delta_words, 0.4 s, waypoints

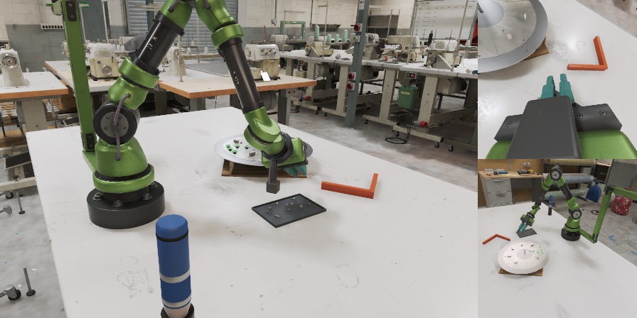R 152 330 804, 48 62 62, 88 -33 -34, 13. Camera 401, 0 35 94, 100 -1 0

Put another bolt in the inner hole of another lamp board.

R left 1 down 29 near 75 tipaway 7 ccw 20 tipleft 19
